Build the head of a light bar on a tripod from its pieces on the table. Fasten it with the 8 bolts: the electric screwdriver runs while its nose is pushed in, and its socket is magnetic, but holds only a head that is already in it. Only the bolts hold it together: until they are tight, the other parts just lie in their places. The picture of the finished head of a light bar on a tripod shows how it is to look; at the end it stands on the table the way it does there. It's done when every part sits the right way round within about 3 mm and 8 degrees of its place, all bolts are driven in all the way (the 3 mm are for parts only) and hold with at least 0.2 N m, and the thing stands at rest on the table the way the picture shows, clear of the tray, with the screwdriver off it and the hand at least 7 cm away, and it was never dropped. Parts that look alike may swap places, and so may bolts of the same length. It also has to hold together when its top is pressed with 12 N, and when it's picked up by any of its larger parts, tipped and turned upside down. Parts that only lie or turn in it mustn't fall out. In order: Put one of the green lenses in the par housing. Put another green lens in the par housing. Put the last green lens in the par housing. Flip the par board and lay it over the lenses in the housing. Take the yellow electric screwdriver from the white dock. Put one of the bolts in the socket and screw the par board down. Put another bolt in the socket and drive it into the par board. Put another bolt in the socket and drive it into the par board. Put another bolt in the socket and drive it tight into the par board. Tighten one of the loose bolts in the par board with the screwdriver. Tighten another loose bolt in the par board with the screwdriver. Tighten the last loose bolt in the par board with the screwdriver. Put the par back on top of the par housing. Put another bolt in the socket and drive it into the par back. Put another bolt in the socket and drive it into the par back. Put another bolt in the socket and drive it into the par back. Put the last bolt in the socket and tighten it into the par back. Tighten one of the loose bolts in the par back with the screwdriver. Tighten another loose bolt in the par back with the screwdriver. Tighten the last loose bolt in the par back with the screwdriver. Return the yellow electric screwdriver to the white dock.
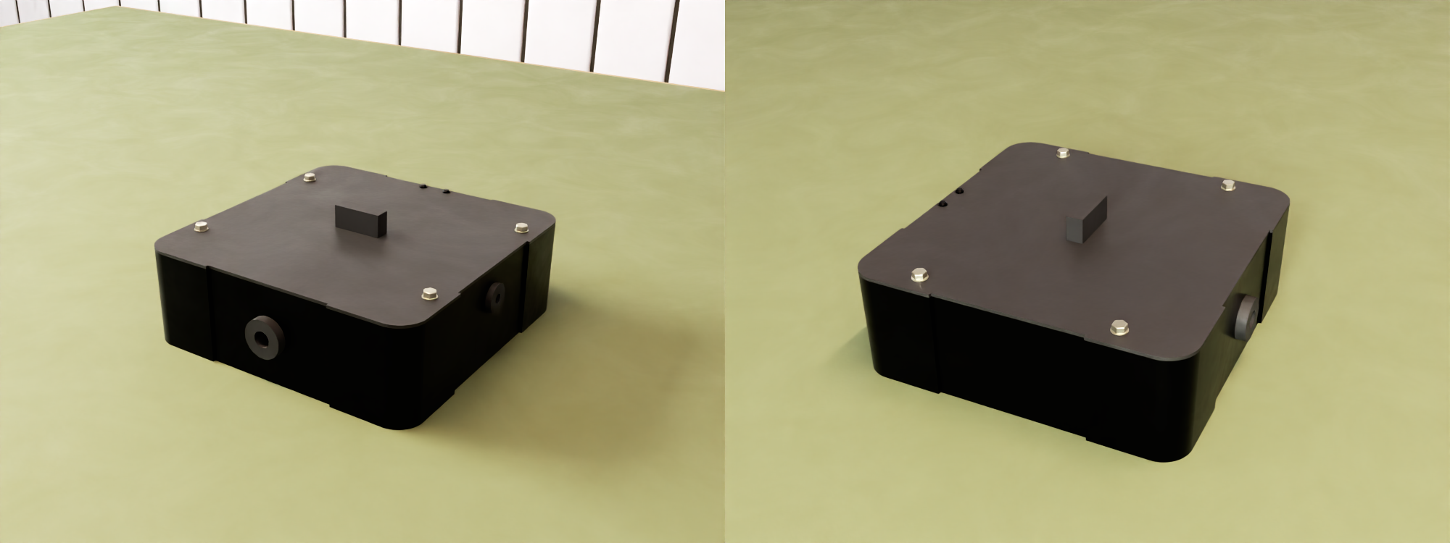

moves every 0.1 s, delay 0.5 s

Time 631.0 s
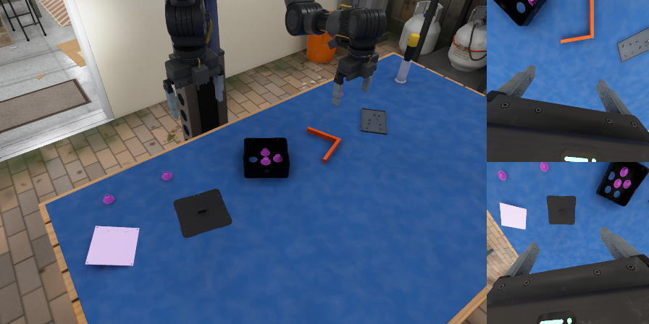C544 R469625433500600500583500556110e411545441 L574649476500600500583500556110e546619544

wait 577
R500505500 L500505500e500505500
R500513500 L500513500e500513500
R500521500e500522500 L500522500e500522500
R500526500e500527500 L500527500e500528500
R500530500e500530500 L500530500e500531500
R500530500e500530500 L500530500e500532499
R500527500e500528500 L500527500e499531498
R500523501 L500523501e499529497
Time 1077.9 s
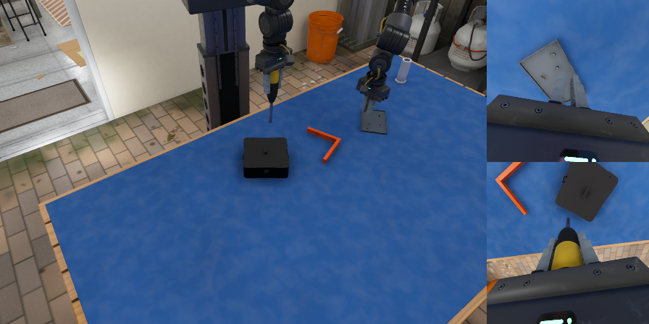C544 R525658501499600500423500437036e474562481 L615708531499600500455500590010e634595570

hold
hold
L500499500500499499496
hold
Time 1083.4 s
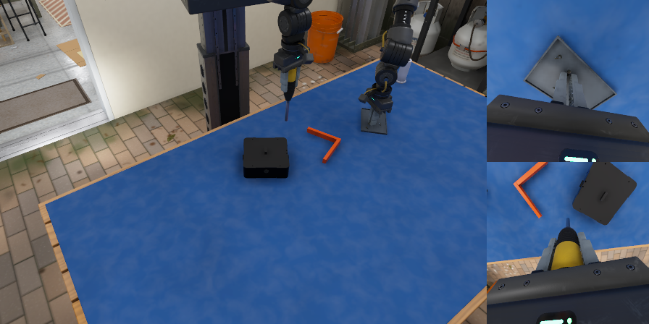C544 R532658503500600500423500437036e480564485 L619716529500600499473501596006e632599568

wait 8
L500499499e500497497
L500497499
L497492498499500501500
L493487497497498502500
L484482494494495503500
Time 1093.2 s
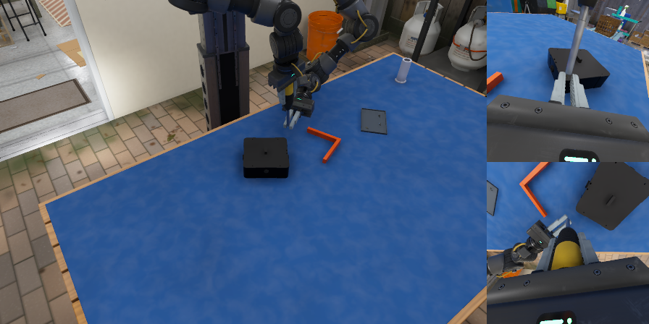C544 R531662494510597520424521439036e467570477 L534697501458523412410500543010e607645586

R493495499493500504500 L513497517506498506500
R491503501490500505500 L518500515511496511500
R490511501488500506500 L522502513516494515500
R491516501490500505500 L525504510520492519500e520480507
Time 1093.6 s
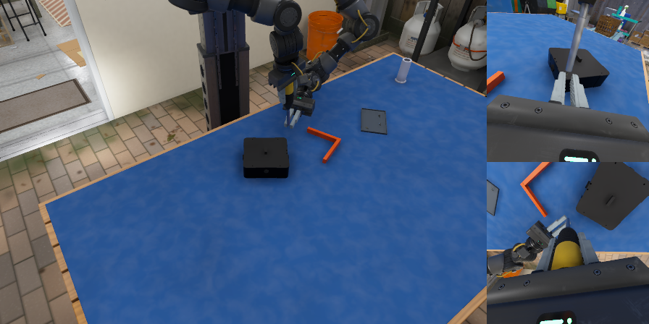C544 R531660494511597520424521439036e466569476 L535696504458523412410500543010e609644588

R493517501492500504500 L527505508522490521500
R495514500 L528505507523488521500
R497509500 L528504508524486520500
L529503509524485520500
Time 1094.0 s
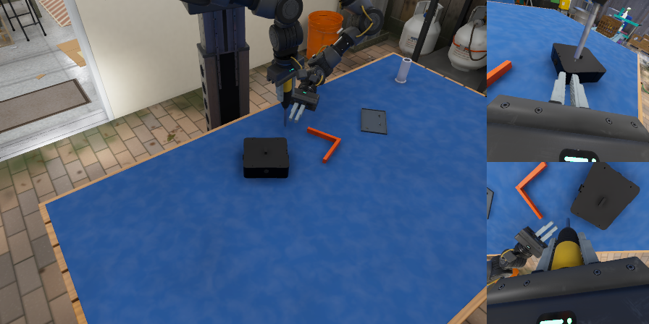C544 R528661494505599509423510437036e470567478 L541695510459528413409485538010e616639594

L529504509523484520500
L530503508522482519500
L529502508522481519500
L528502508522480518500e513477500
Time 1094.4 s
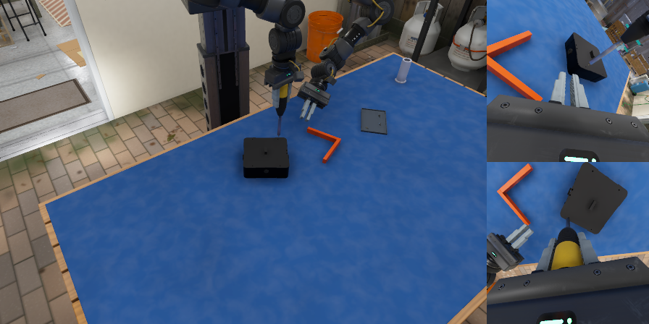C544 R525668494500600500422500437036e473570480 L553698514461544419415450514010e624630597

L527503509522479517500
L528503509521478516500
L529502510521477515500
R500499501 L530502510521476514500
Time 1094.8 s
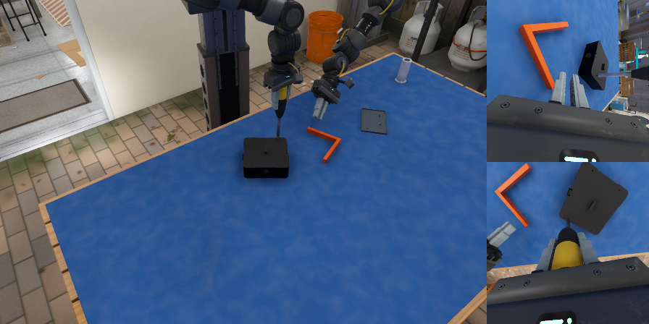C544 R525668494500600500422500437036e473570480 L566699517466560428437428470010e630621600

L529502509520476513500
L529502509519474512500
L528502509519473511500
L529502510519472510500
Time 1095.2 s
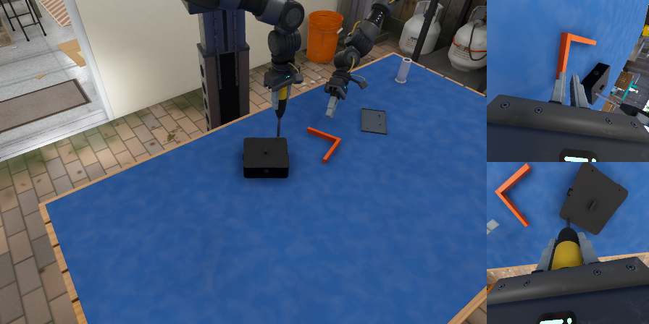C544 R525668494500600500422500437036e473570480 L577700521471572437465431437010e635612601

L529501510518472509500
L529502510517472508500
L529502509517471507500e502492491
L529503509516470506500
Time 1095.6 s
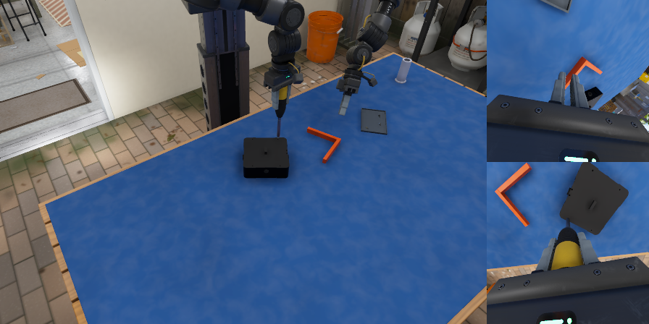C544 R525668494500600500422500437036e473570480 L589701525477583450504449414010e637606601

L528505509516469504500
L528507509515469503500
L529507509515469502500
L530508510514468500500
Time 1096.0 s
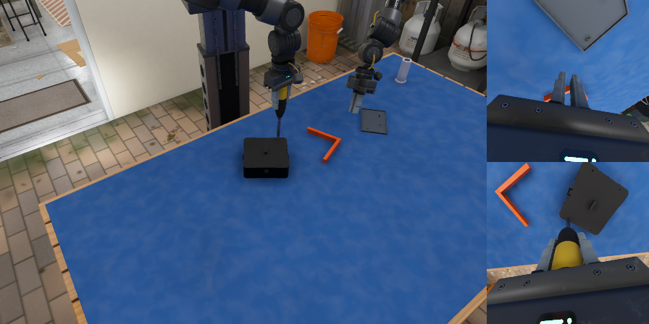C544 R525668494500600500422500437036e473570480 L601702529483592464544474414010e639603599

L529510511513469499500
L526510510512471498500e497503485
L523508509510474497500
L517506506507481497500
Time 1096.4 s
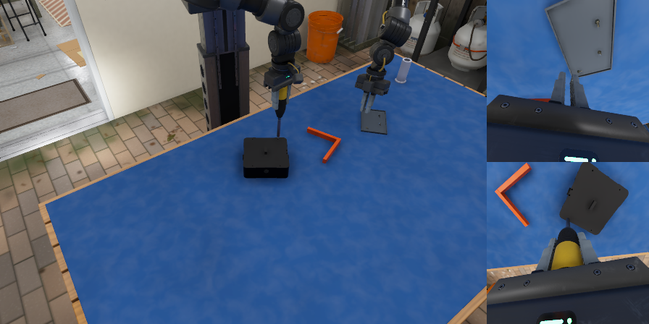C544 R525668494500600500422500437036e473570480 L613704532490597479579495439010e638603595

L511504505505487498500
L505502502503494499500
hold
hold
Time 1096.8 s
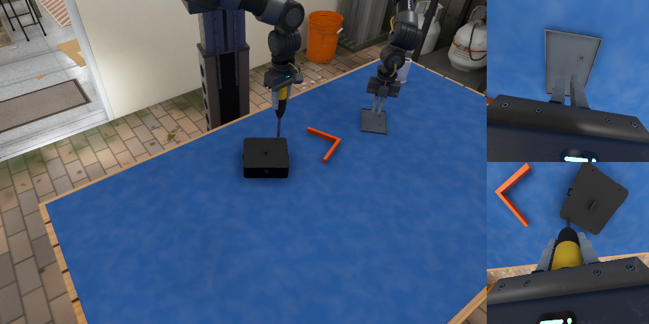C544 R525668494500600500422500437036e473570480 L626708537498600495598501481010e637604589

hold
hold
hold
hold
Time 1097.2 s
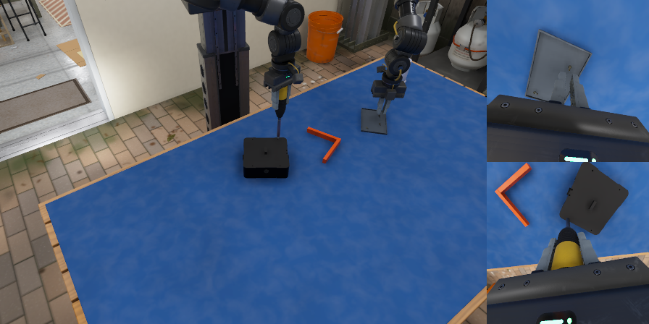C544 R525668494500600500422500437036e473570480 L629710538500600500600500493010e636605587

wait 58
L500500501500499500503
R499500500 L500503500500498500500
R499501499 L500507500499497500500
R499503499 L499510499499496500495
R500503500 L499511499500496500500
R500504500 L500510499
R500505500 L500507499500499500500
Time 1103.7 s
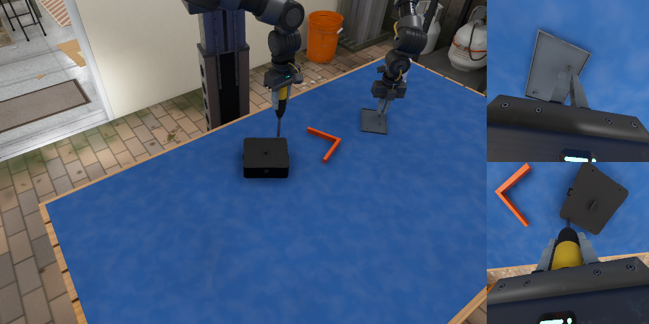C544 R525668494500600500422500437036e473570480 L629710538500600500600500495013e636605587

R501505500 L500504500
R501503501 L500502500
R500501501 L501502500
R499500502
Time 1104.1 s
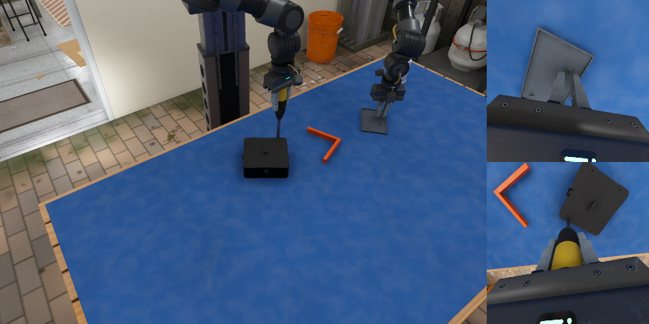C544 R525669494500600500422500437036e473571480 L629714537500600500600500499006e635608586

R498501501
R498501500
R498501498
R499501498
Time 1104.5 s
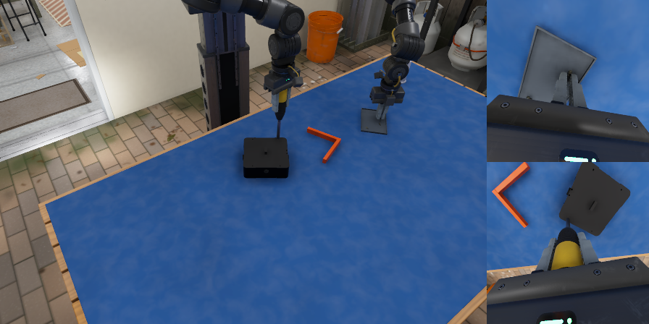C544 R525671494500600500422500437036e474572480 L629716538500600500600500500006e634609586

R500501498
R501501499
hold
R499501500
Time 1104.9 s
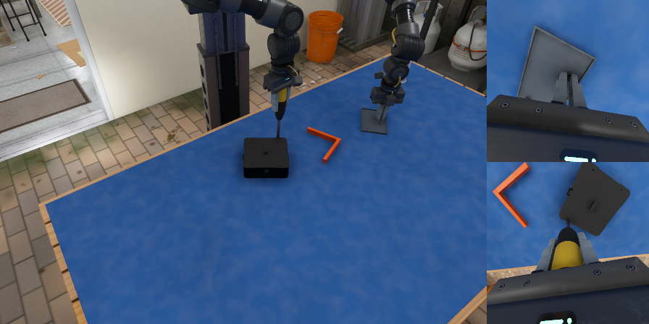C544 R525671494501600500422500437036e473572480 L629716538500600500600500500006e634609586

hold
hold
hold
hold
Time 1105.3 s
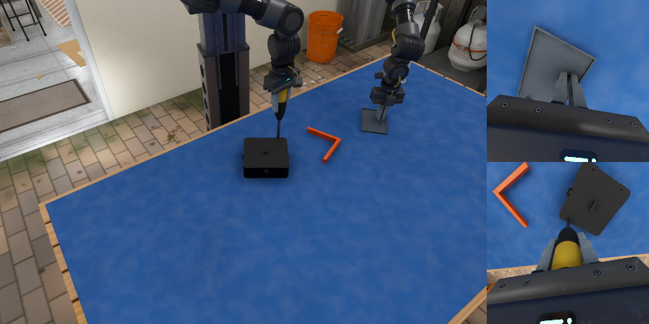C544 R525671494500600501422501437036e473572480 L629716538500600500600500500006e634609586

hold
hold
hold
hold
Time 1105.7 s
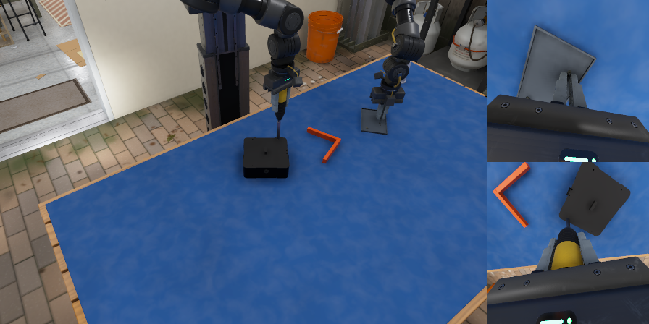C544 R525671494501600500422501437036e473572480 L629716538500600500600500500006e634609586

hold
hold
hold
R500503500
R500505500 L499500500
R500505500
hold
L500500500500500499494
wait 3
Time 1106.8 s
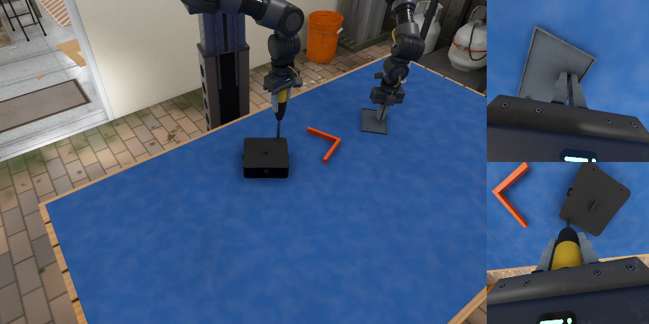C544 R525671494500600500422500437036e473572480 L629716538500600500600500500006e634609586

hold
hold
hold
hold
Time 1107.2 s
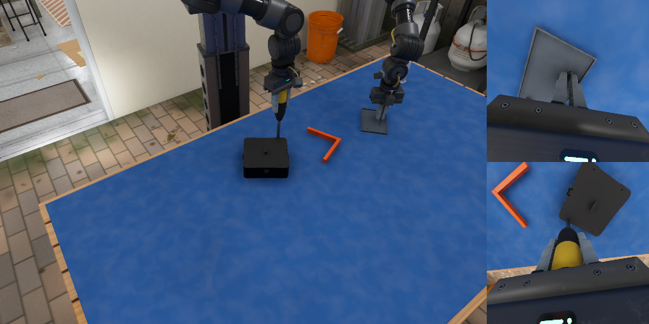C544 R525671494500600500422500437036e473572480 L629716538500600500600500499001e634609586

hold
hold
hold
hold
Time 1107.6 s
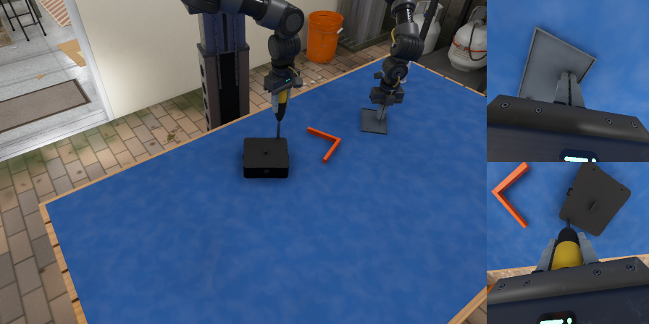C544 R525671494500600500422500437036e474572480 L629716538500600500600500500002e634609586

hold
R499501500
R499499499
hold
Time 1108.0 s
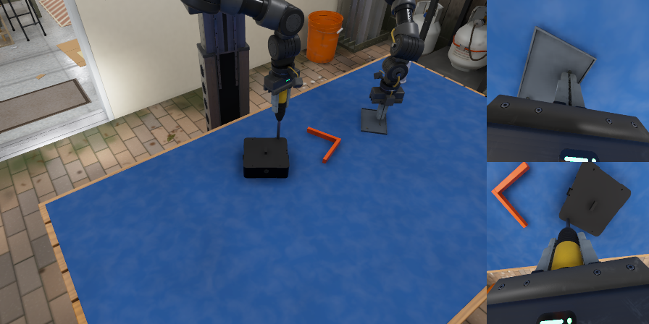C544 R525671494500600500422500437036e474572480 L629716538501600500600499500002e634609586

hold
hold
hold
hold
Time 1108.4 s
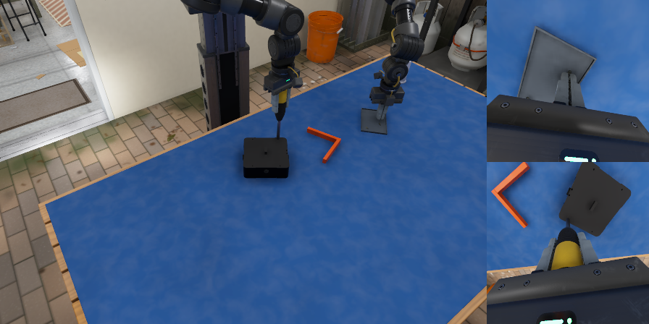C544 R525671494500600500422500437036e473572480 L629716538500600500600500500002e634609586

R500499500 L500499500
R500496500 L500495500
R500493500 L499490500
R500493500 L499487500
L499487501
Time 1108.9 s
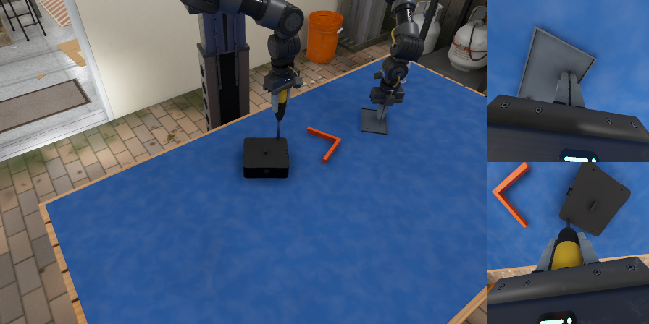C544 R525671494500600500422501437036e473572480 L629716538500600500600500500002e634609586

L500492500
R500498500
hold
hold
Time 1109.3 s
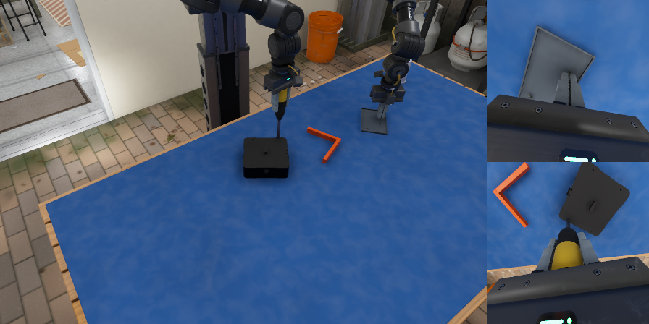C544 R525669494500600500422500437036e473571480 L629712537501600500600499500002e635607587

hold
hold
hold
hold
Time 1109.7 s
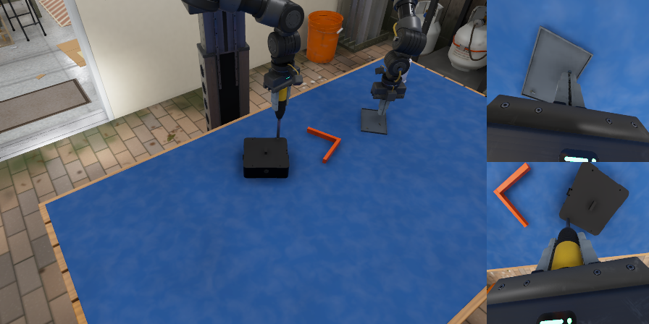C544 R525669494500600500422500437036e473571480 L629711537500600500600500500002e636606587

hold
hold
R500487501 L498499500500502501500
R500468501e498475500 L495498499499504501500
R502465501 L491495498497509501500
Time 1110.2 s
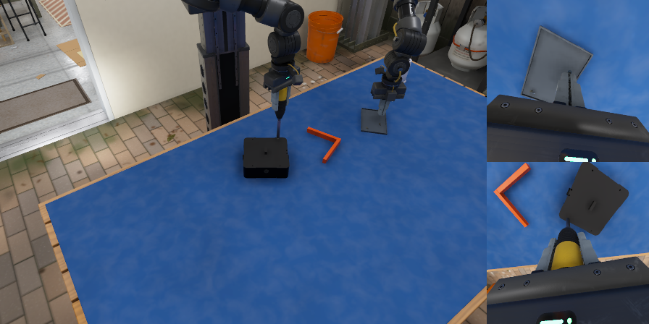C544 R525669494500600500422500437036e473571480 L629711537500600500600500500002e636606587

R503477503 L486493496494515502500
R507491511 L480492493492521502500
R514494517 L476490490490526502500
R517497520 L472490489488529502500
R514499518499500500500 L470490490487531501500
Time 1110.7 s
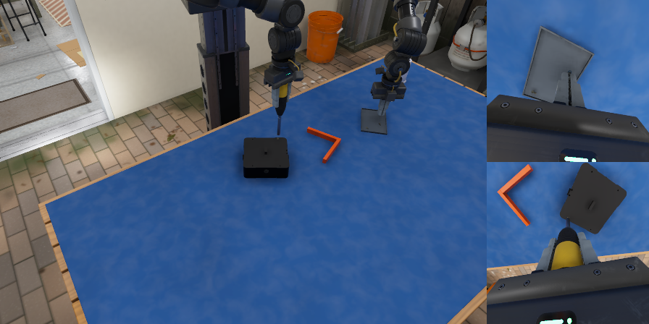C544 R525661494500600500422500437036e472563480 L628710537499600499600501496002e636605587

R508500512 L470490489486531499500
L469491488486531498500
L469493487485530497500
L469495487485530496500
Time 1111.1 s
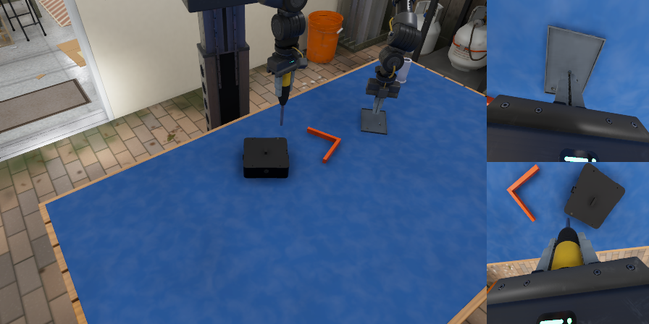C544 R529657498500600500422500437036e477562483 L619707534495599488593501464002e637603592

L471497488484530495500e501505503
Re501498501 L471499489483529494500
L471499489483529492500
L470497489482528491500
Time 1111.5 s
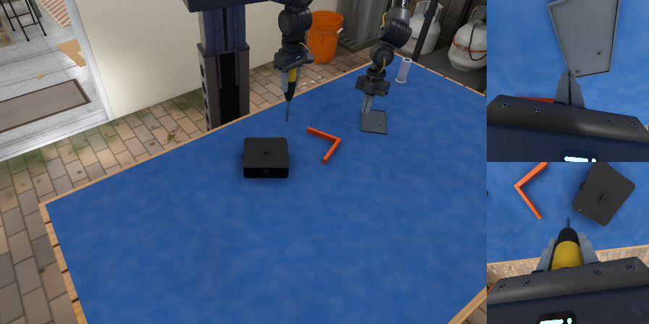C544 R532658503500600499422500437036e480563485 L607703529487595473568488428002e638603596

L469499489482527490500
L470498489481526489500
L471498488481526488500
L471498488480525487500
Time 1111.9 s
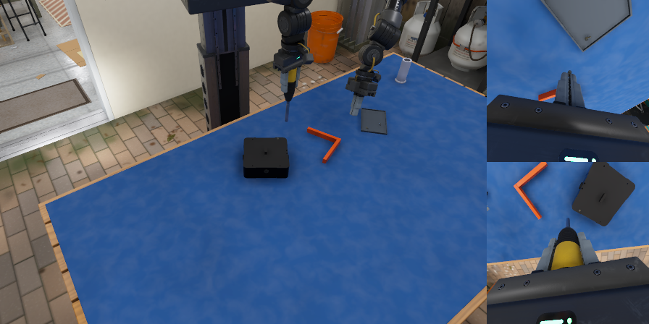C544 R532657502500600499422500437036e480562485 L595702524480589458532466412002e637605596

L470498489480524486500
L469498490479523485500
L470497489478522484500
L471498489478521483500
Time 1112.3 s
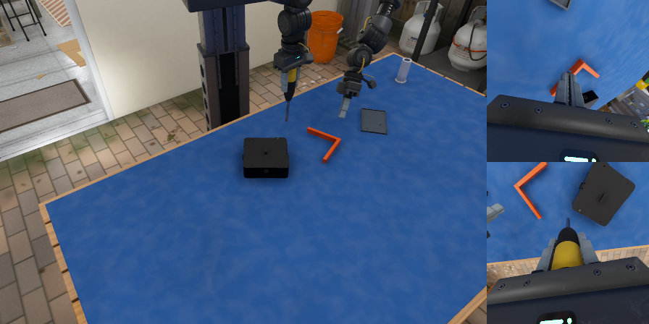C544 R532658502500600499422500437036e480562485 L582702519474580445491442419002e635611597

L470497489478520482500e489522492
L469497489478519482500
L470496489478518481500
R500498500 L470496489477517480500
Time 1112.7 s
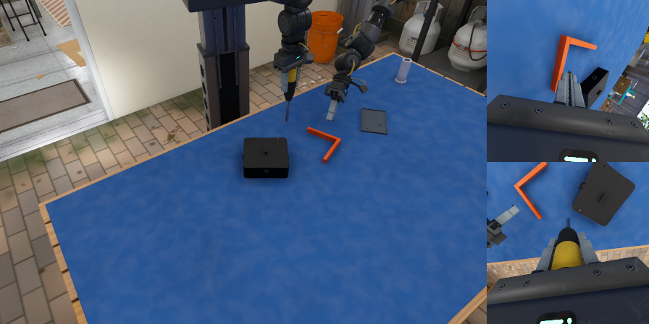C544 R532658502500600499422500437036e480562485 L570701514468568434454428448002e630618595

L470496490477515480500
L471496490477513480500
L472496490477512479500
L473497491477511479500
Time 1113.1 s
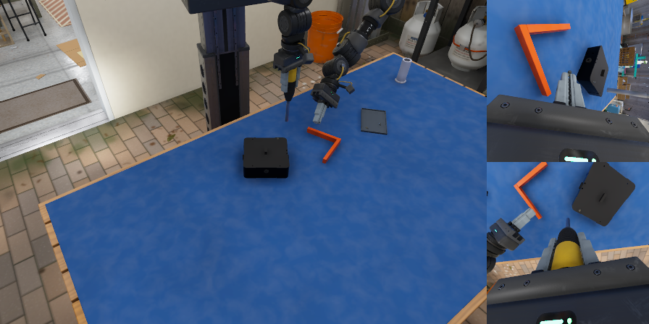C544 R532658502500600499422500437036e480563485 L557699510463554424427433488002e625627592

L475497492479509481500e480517488
L479497494483507484500
L484498495487505487500
L489499496491503492500
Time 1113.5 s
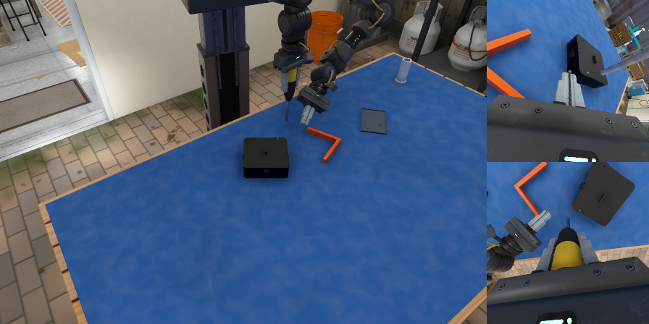C544 R532658502500600499422500437036e480563485 L545698505460539417412459523002e617637589

L495500498495501496500
hold
hold
hold
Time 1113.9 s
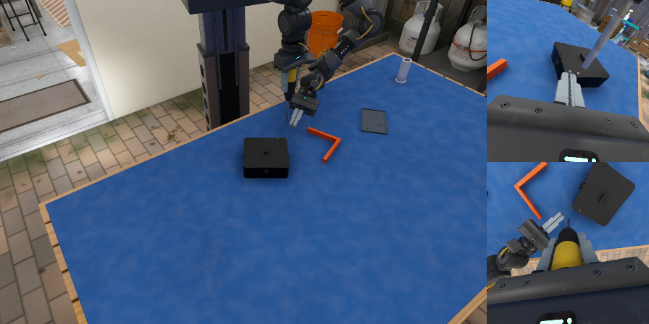C544 R532658502500600499422500437036e480563485 L536697502458526413409492541002e609643584

hold
L499499500
hold
hold
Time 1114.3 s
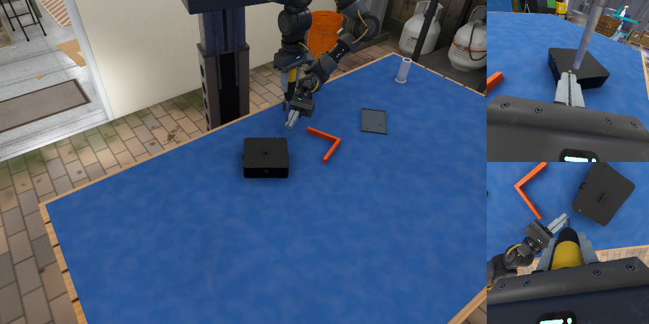C544 R532658502500600499422500437036e480563485 L534697501458523412410499543002e608644584

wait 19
R500499500
R501501498501500500500
R502502497502500500500
R503503495502501500500
R503504495502500500500
R502504497
R500504500
R500504501
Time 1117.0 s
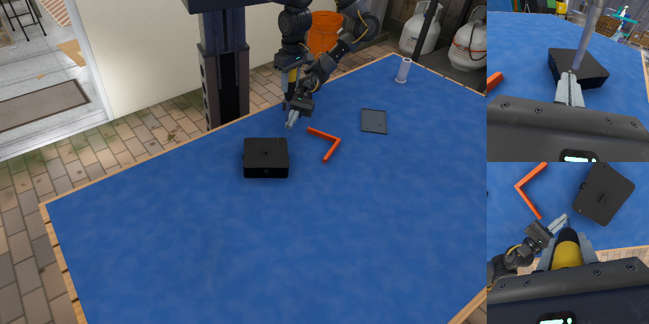C544 R533658502500600501422501437036e480564485 L534697501458523412410499543002e608644584

R500504501
R500504500
R499505500501501499500 L500497500
R497505496504501498500
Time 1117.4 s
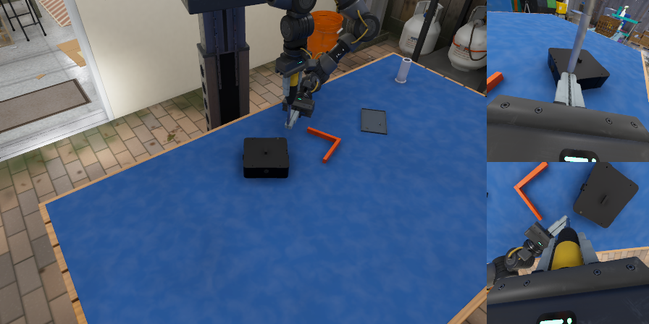C544 R534660500500600503422502437036e480565485 L534697501458523412410499543002e608644584

R495505493507500496500
R494504490509500496500 L499497499499500500500
R494504491509500496500
R495504492508500496500
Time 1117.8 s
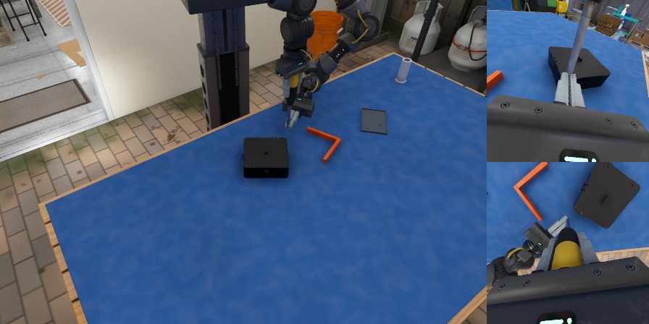C544 R534662500500600503422502437036e480566484 L534697502458524412410499543002e608644584

R496504494507500496500
hold
R499501499
R500499500
